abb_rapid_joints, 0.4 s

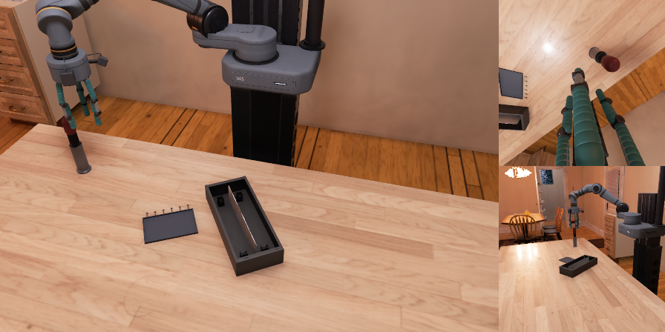R joints 87 -53 45 68 -22 79 -56, 449 -409 224, 0 0 -100, 0 -100 0, 64. Torso joints 784. Base. Camera 1294 323 886, -74 -21 -64, -27 96 -1
MoveAbsJ [86.7,-52.9,45.1,68.2,-22.1,78.9,-56.2], vmax, fine, tool0;
g_MoveTo 63.6;
Set_torso [783.7];
Set_base [0.0,0.0,0.0];

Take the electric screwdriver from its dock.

MoveAbsJ [78.8,-35.4,50.5,54.4,-26.3,89.3,-69.6], vmax, fine, tool0;
Set_base [0.0,0.1,0.0];
